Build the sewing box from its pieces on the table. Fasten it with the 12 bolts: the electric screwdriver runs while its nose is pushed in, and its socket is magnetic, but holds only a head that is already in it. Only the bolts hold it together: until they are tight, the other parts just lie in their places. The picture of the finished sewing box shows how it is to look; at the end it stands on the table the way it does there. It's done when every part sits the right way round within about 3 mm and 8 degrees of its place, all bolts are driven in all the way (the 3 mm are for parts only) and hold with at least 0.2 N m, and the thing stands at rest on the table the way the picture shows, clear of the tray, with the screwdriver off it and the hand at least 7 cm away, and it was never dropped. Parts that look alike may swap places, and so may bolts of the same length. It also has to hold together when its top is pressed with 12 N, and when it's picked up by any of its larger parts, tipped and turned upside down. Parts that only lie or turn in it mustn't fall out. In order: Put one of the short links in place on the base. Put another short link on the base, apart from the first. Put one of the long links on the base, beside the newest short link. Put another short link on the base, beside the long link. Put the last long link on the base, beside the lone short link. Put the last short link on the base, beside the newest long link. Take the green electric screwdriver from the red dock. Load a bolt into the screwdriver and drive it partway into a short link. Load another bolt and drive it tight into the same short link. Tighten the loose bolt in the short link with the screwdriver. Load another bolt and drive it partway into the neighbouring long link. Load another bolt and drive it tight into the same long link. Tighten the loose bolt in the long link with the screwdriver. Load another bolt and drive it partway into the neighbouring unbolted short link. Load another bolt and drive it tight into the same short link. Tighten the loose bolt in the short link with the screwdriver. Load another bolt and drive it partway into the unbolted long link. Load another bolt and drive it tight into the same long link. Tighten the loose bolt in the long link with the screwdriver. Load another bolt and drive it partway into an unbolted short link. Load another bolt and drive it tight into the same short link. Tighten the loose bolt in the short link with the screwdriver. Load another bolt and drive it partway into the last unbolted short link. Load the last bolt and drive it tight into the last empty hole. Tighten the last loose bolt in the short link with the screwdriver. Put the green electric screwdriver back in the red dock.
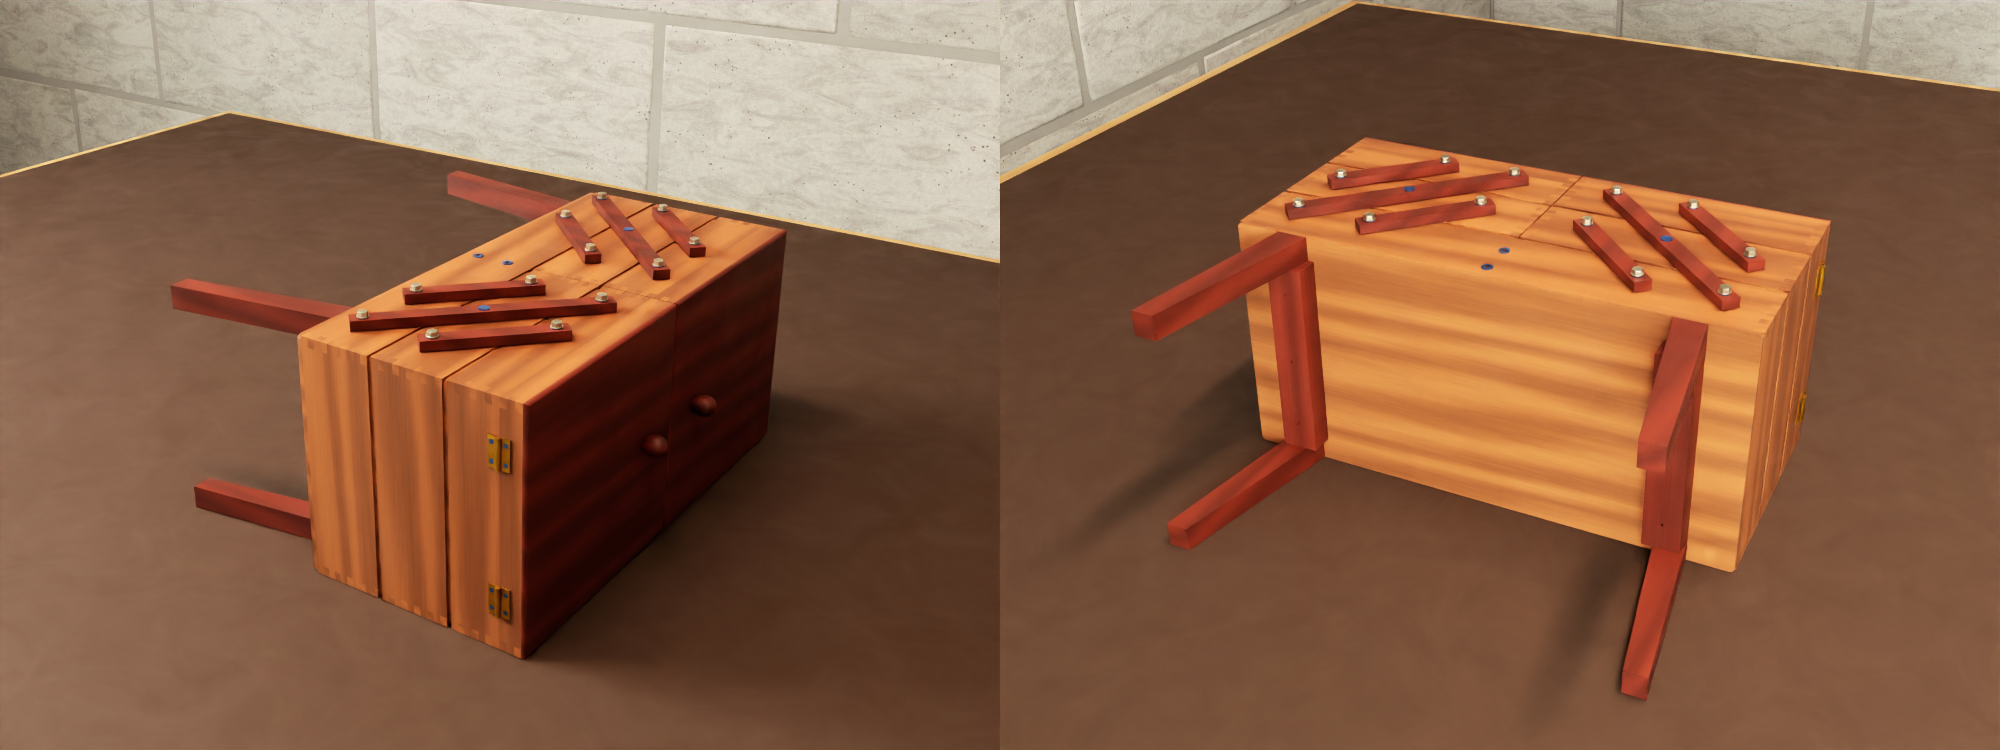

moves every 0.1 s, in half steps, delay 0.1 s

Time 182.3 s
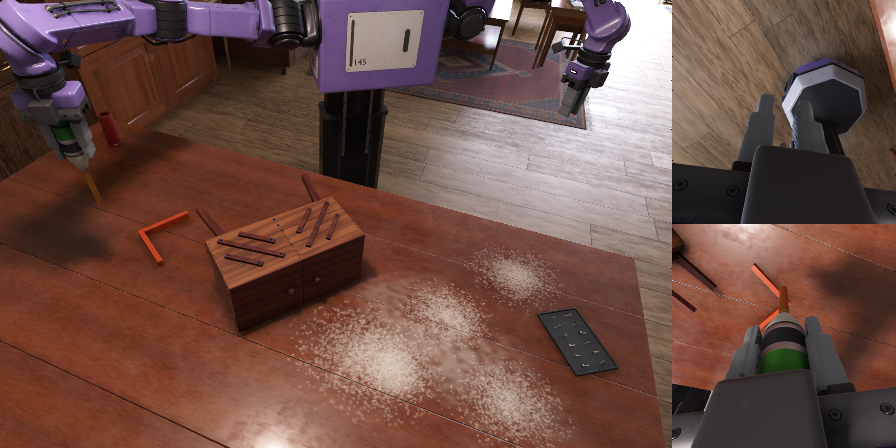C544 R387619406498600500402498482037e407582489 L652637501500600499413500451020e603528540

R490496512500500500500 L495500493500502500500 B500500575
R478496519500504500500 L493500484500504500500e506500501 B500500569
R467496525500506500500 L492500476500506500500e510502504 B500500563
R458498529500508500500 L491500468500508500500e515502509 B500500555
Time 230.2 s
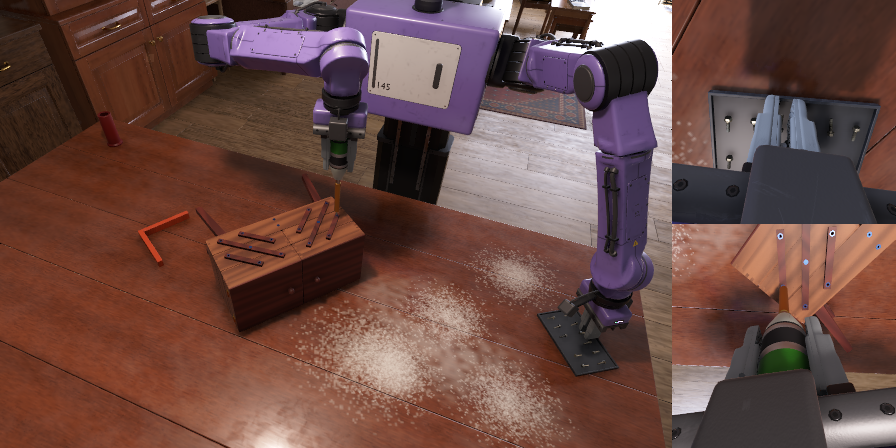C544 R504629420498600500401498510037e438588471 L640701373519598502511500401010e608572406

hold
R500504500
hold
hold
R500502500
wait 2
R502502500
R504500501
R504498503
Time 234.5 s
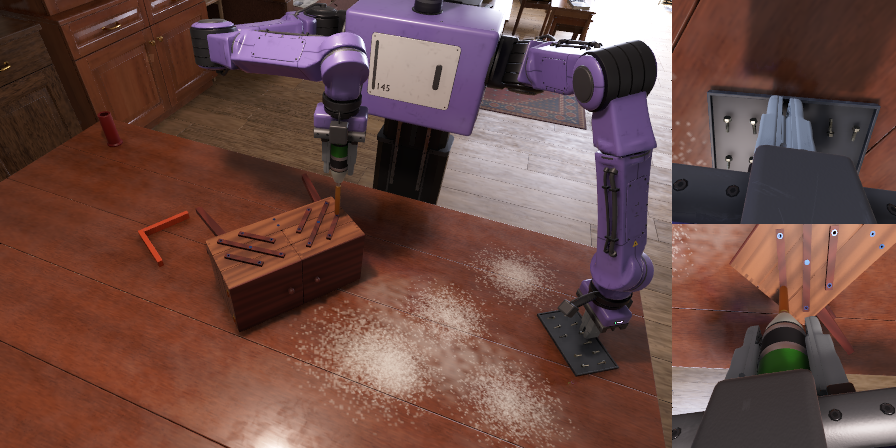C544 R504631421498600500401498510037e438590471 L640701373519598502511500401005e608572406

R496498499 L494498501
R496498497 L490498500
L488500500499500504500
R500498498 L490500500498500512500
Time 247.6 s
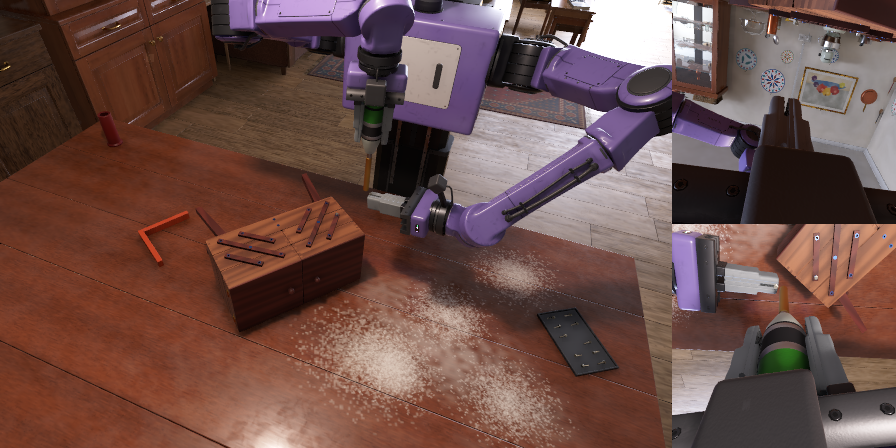C544 R518608413498600500401498510037e453573463 L519643413412514545454500411002e630582407

L489500506
L489500506
hold
L495498503
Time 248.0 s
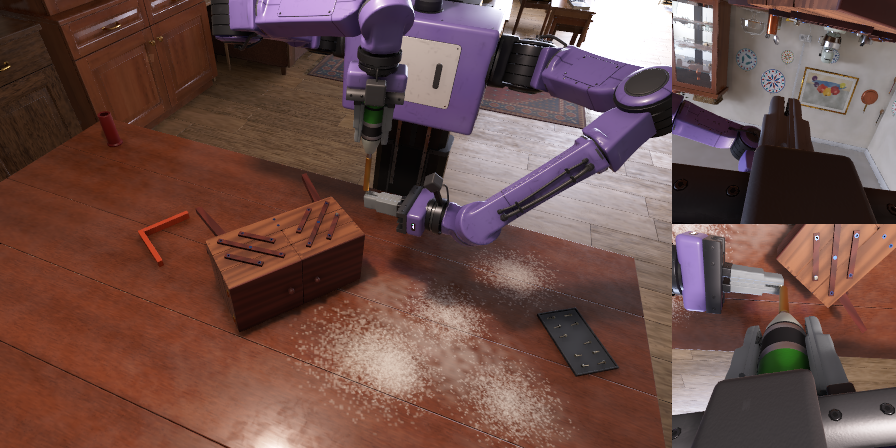C544 R518608413498600500401498510037e453573463 L517643414412514545454500411002e629583407

hold
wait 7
R502500502
R502502502
R502506500
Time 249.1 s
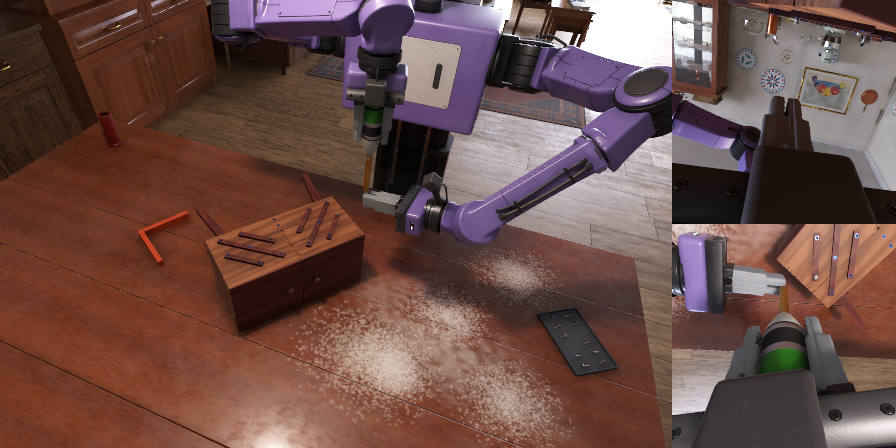C544 R518608414498600500401498510037e453573463 L517642414412514545454500411002e629583407

R500508500
R500510500
R500510502
R500510502
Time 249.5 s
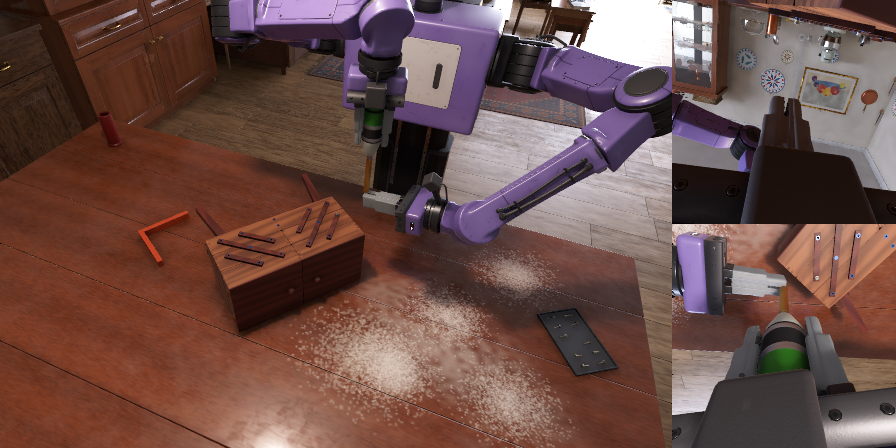C544 R518609413498600500401498510037e453574463 L517642414412515545454500411002e629583407

R500510502
hold
R498506500
R500506498
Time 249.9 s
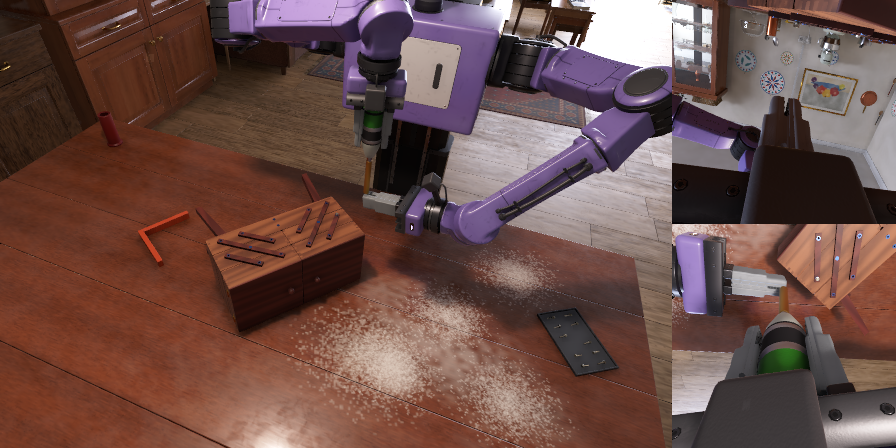C544 R518610414498600500401498510037e452575463 L517643414412515545454500411002e629582407

hold
R502504500
R504502503
R501502504
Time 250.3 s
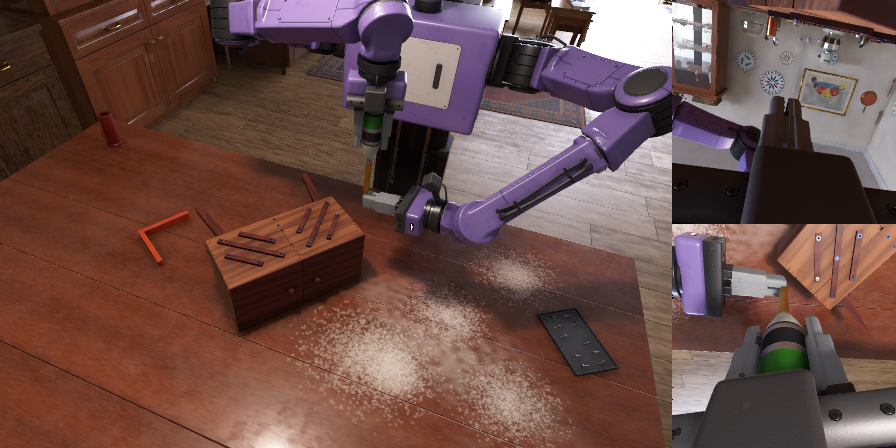C544 R518611413498600501401498510037e453575463 L517643414412515545454500411002e629582407

hold
R497504504
R498504502
R498504500
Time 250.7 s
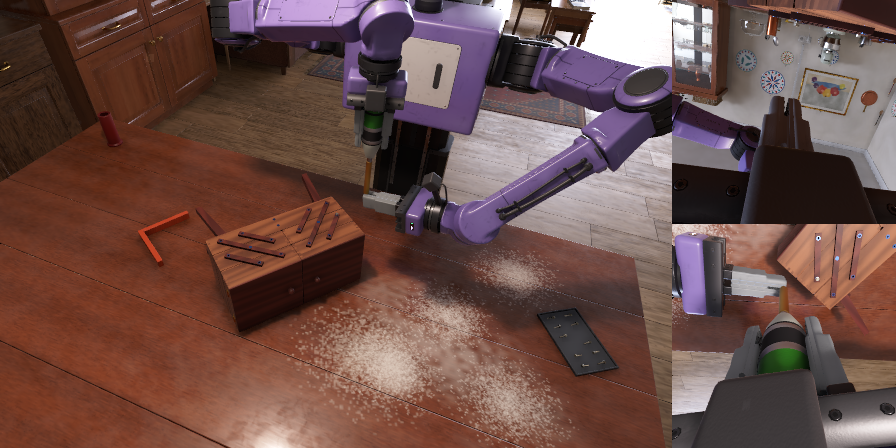C544 R518611414498600500401498510037e452574463 L517643414412515545454500411002e629582407

R500506500
R502504500
R502502500
R502498500
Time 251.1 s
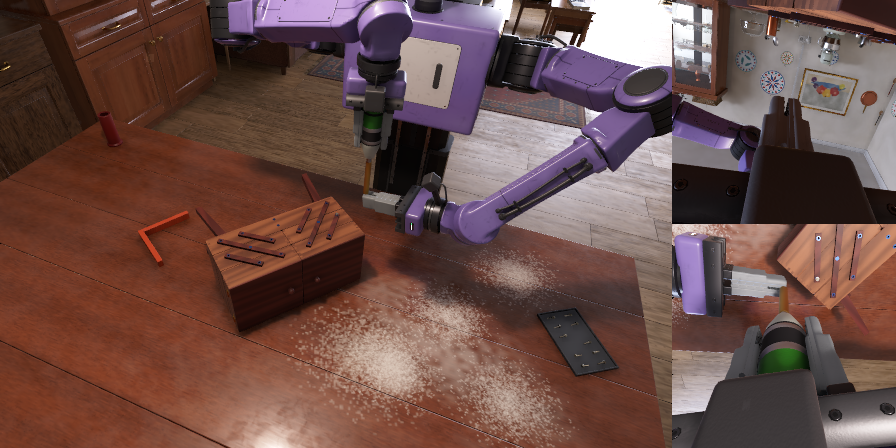C544 R518611414498600500401498510037e452575463 L517643414412515545454500411002e629582407

R500496502e501506496
hold
hold
hold
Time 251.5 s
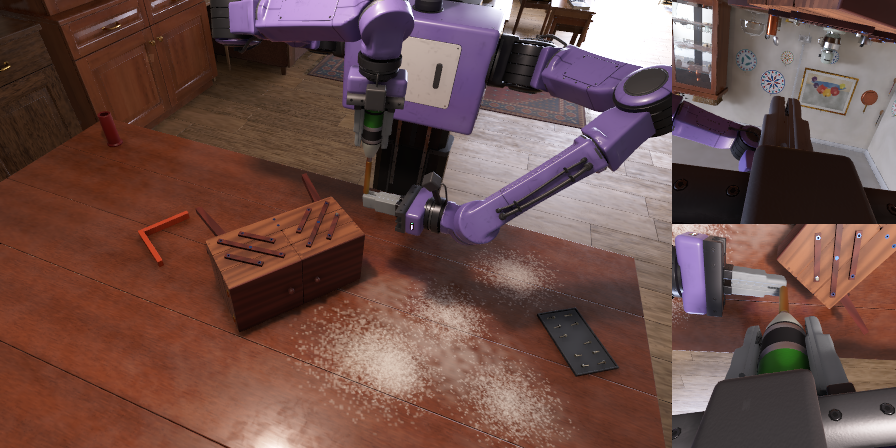C544 R518610414498600500401498510037e452575462 L517643414412515545454500411001e629582407

hold
hold
hold
hold
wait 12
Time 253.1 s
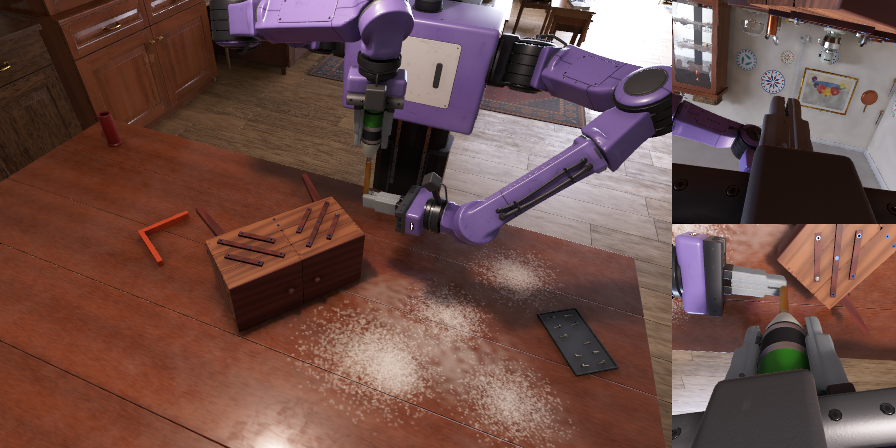C544 R518610414498600500401498510037e452575462 L517643414412515545454500411001e629582407

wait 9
L500498500500500500514
L500498500500500500513
hold
hold
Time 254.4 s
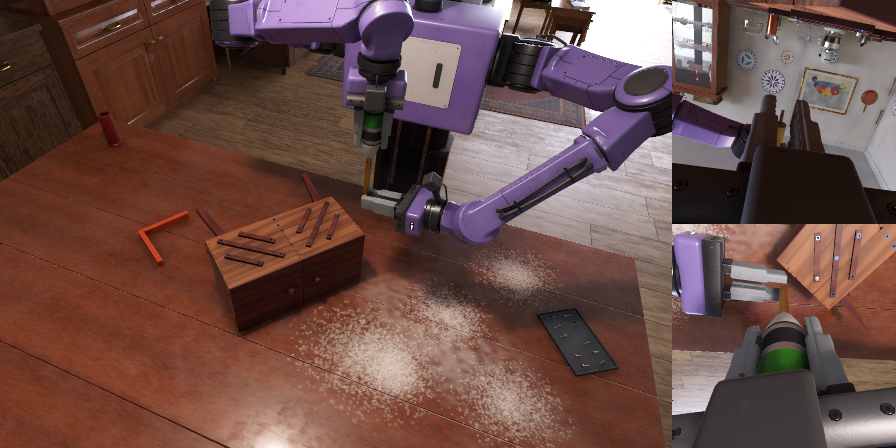C544 R518611414498600500401498510037e452575462 L517642414412515545454500411014e629582407

R500496500 L502500500
R500492500 L513498496
R500488500 L524498490
R494492497 L538500482499500494500
R489500494 L547506478498500486500
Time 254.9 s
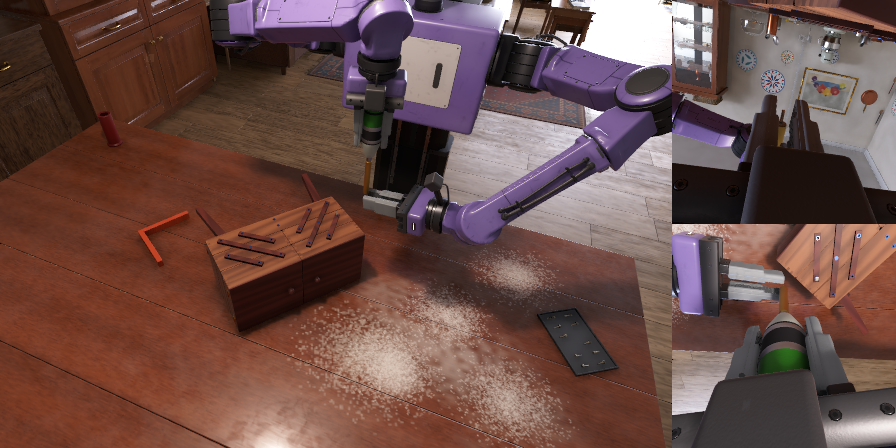C544 R518610414498600500401498510037e453575463 L519642413412515545454500411014e631582408

R483506491 L562516470499498473500
R479510490 L576526462500496465500
R474514487 L593536453499494459500
R472520485 L606544450498494455500
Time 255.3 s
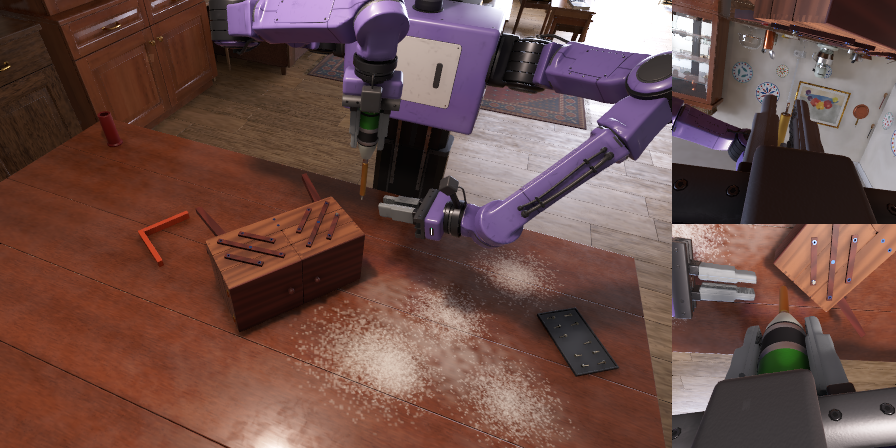C544 R515611412498600500401498510037e451576463 L529645408414527544456506410014e635575411

R468524484 L613550447498492451500
R466524484 L615552445497492449500
R464524484 L615554445497490449500
R464524484e487528502 L616556443497490449500
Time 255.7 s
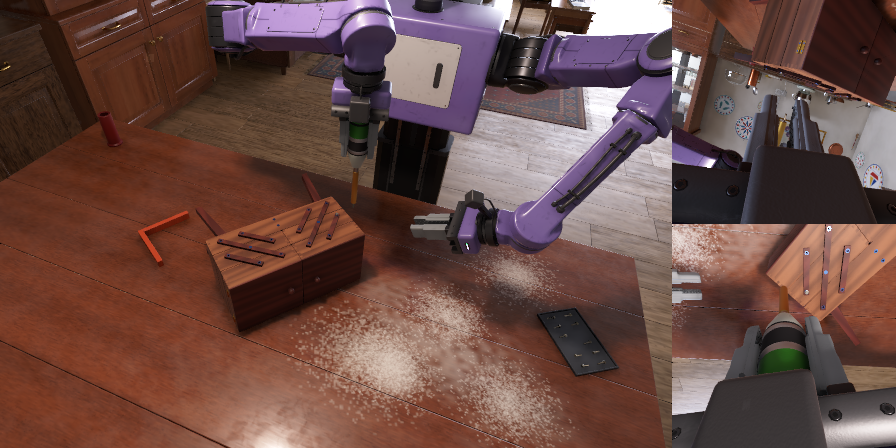C544 R511615409498600500401498510037e449579464 L546653400422548540463516409014e636566415

R467526482 L618556441494488450500
R469526482 L620556442494486450496
R472524485 L622556442493486450500
R476520488 L622554442493484450500
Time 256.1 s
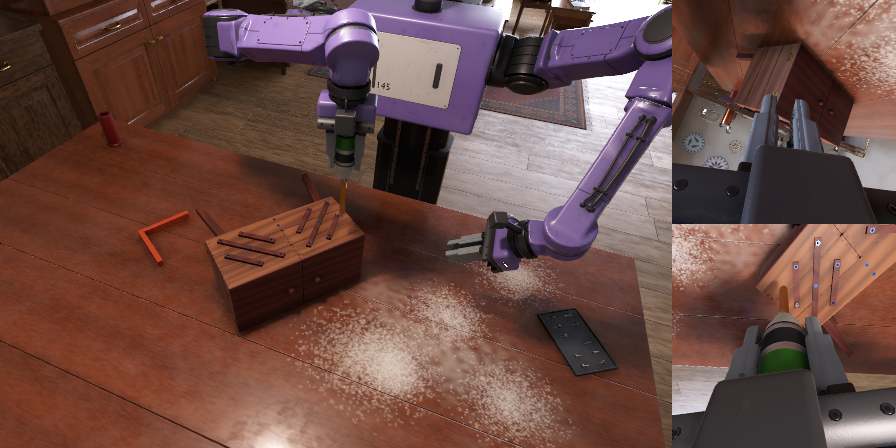C544 R505619406498600500401498510037e447584464 L565662391435568534475523406010e632560417

R477516490 L622554442492484452500
R479516490 L622554440490482452500
R483514491 L622556440490482452500
R489510494 L622556442488480453500
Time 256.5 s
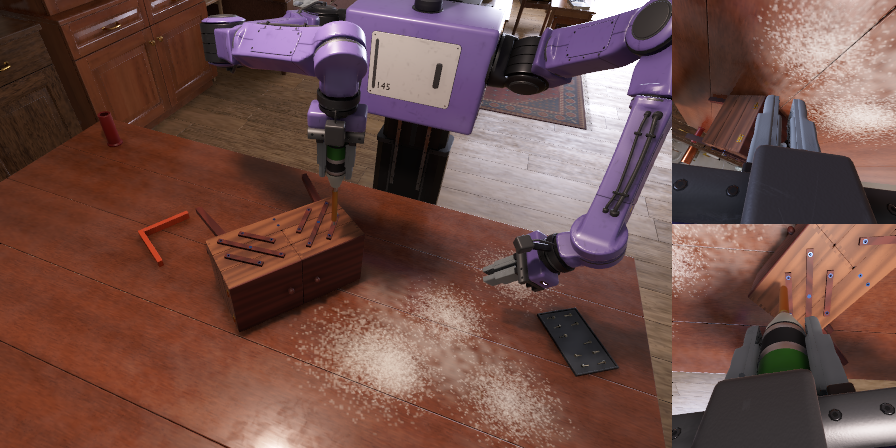C544 R502622404498600500401498510037e445586465 L584671382452584526490524403010e626558416

R491506494 L622556442486480453500
R492506497 L624554442486480455500
L624554442484478454500
L622554442483478456500
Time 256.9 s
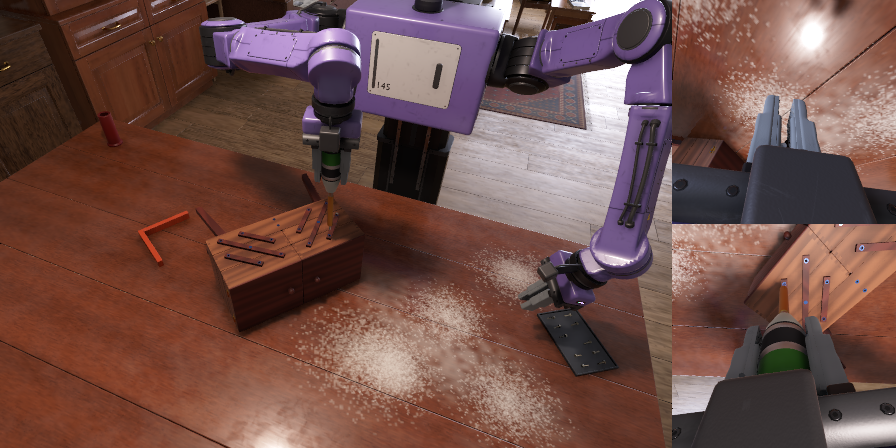C544 R500624403498600500401498510037e445587465 L604680373472595516506519402010e620560413

L615554445483480458500
L606552450485482461500
L591546455485484467500
L576540462486486473500
